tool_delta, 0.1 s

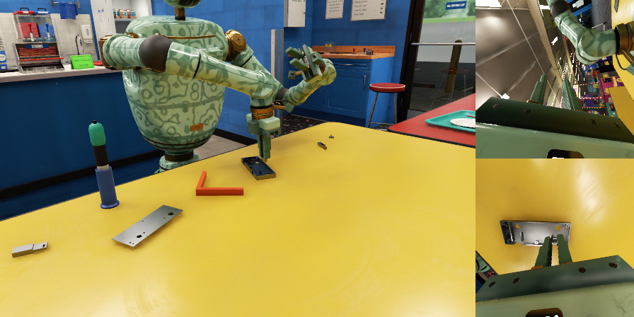R 74 341 958, 6 100 6, 51 2 -86, 13. L 165 62 1050, -64 -31 -70, 25 78 -57, 30. Base. Camera 411, -1 35 94, 100 3 0

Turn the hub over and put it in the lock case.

R501503522498491507494 L500500500500500500500
